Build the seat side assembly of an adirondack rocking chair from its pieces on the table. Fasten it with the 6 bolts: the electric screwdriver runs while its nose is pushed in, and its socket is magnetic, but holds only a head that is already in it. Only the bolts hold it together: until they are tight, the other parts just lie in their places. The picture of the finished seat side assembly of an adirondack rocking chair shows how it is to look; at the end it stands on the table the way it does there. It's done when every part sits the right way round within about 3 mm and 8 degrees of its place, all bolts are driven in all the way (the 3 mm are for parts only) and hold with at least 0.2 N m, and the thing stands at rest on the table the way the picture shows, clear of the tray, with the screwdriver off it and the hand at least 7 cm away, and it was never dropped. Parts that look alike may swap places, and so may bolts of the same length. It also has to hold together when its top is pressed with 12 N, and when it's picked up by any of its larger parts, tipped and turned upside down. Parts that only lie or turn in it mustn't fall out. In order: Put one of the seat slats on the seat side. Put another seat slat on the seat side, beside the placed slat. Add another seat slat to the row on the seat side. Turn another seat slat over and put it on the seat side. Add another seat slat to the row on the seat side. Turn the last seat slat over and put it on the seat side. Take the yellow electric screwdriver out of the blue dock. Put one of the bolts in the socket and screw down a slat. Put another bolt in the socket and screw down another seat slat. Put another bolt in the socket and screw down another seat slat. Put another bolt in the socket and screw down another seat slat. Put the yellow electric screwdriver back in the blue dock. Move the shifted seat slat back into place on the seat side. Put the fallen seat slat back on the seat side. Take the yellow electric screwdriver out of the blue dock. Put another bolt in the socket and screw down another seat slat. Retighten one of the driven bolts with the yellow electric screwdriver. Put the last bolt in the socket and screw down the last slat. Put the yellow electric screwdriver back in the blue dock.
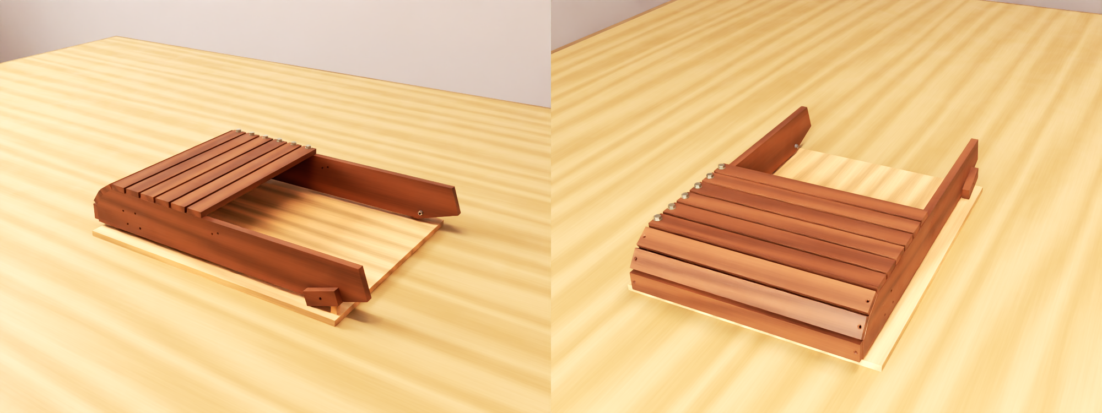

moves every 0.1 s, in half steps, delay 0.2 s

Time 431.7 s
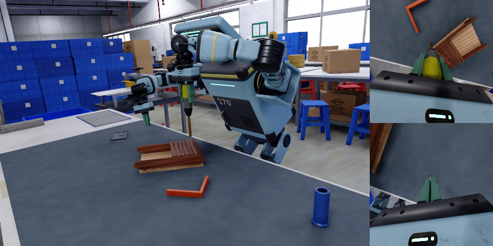C516 R444607627517597481410523537002e463549710 L501553513500600500433500574033e572514488

R568498416466454495500
R560498409464460494500e475508458
R554496402463468492500
R547494398461474490500
R543494398461480488500
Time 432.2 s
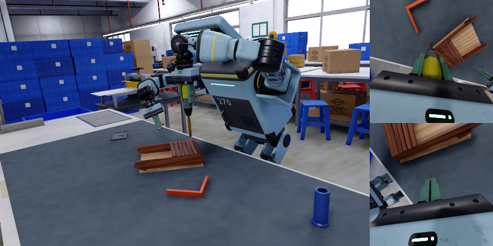C516 R463606603534587463406530484002e457550700 L501553513500600500433500574033e572514488

R541494395460484486500e476528438
R540492391460484486500
R538494391461486488500
R536496394461488488500
R539498395459490489500
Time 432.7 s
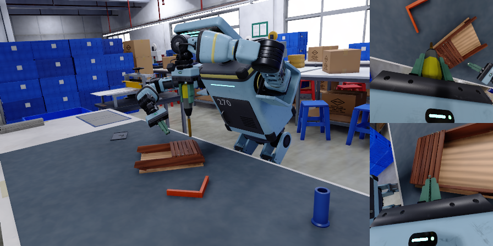C516 R475604574552564444415529456002e450557684 L501553513500600500433500574033e572514488

R541498395457492489500
R538498393457492489500e513578419
R536498392459494490500
R539498395459496490500
R538496404459496492500
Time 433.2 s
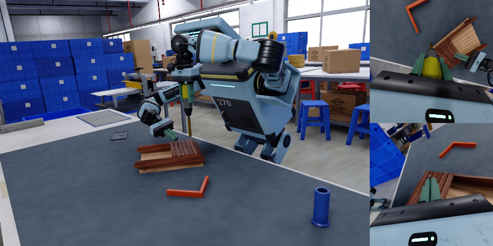C516 R486603546564534431424516438002e450575663 L501553513500600500433500574033e572514488

R536496412466498493500
R532494421474500493500
R534498431485502495500
R536502441493502497500
R531502454
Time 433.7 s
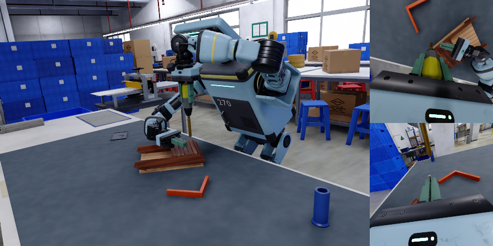C516 R496601521568507427426501432002e462594641 L501553512500600500433500574033e572515488

R522504469
R511502485
hold
hold
hold
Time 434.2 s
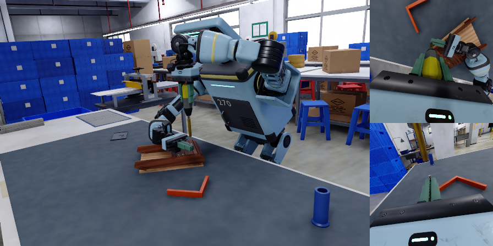C516 R502602512567505426426500433002e467597630 L501553513500600500433500574033e572515488

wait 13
L500504500
L502514502
L502522502
L500524502
L500520502
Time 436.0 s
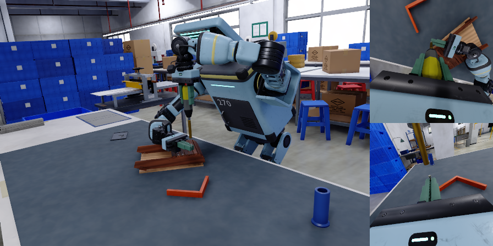C516 R502602512567505426426501433002e467597630 L501556513500600500433500574033e572516487

R500500500498500500500 L500514502
L500508500
L500504500
R500498500 L502502500
L502502502500498500500
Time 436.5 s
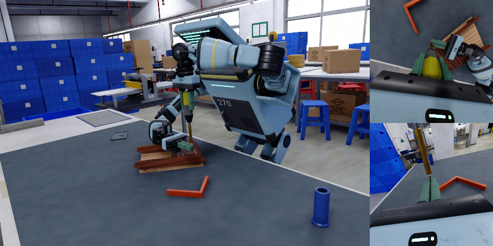C516 R502602512567505426426500433002e467597630 L501560513500600500433500574033e572518486

L500502502
L500504500
L500508500
L500512500
R500496500500500500500 L500516500
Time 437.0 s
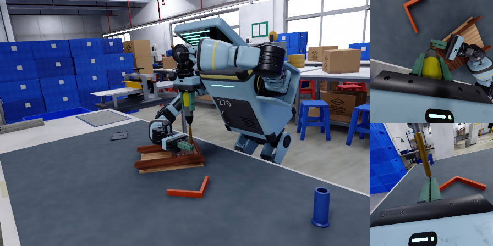C516 R502602512567505426426500433002e467597630 L502562513500600500433500574033e573519486

L500516498
L500514500
R502494500
L502502500
L500496500
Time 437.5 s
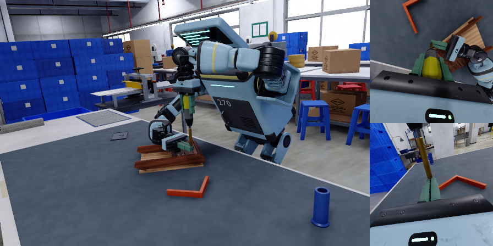C516 R502602512567506426426500433002e467597630 L501564513501600500432501574033e572520485

L502494500
hold
hold
hold
hold
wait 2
